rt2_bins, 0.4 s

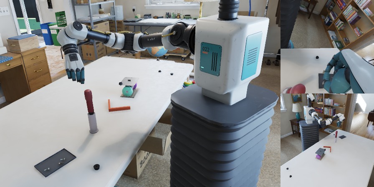R 395 -445 294, 0 2 -100, 23 97 2, 0, tips 19 38 106, 19 52 108, 6 45 63, -10 43 56, -22 42 51. Base. Camera 729 478 682, -52 -74 -43, -80 59 -4

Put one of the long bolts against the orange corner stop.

0 128 128 128 128 128 128 255 127 128 129 128 128 128 128 128 128 128 128 128 128 128 128 73 108 128
